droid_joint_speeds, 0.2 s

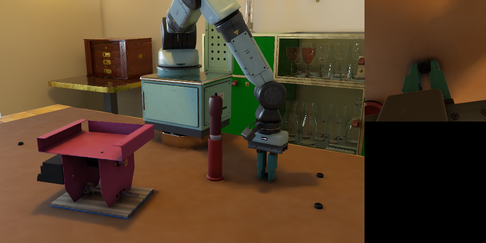R joints -42 64 33 108 -71 31 -54, 170 380 15, 0 1 -100, 2 100 1, 18. Camera 1062 734 417, -79 -56 -26, -57 82 -2

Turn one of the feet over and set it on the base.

[0.00, 0.00, 0.00, 0.00, 0.00, 0.00, 0.00, 0.66]
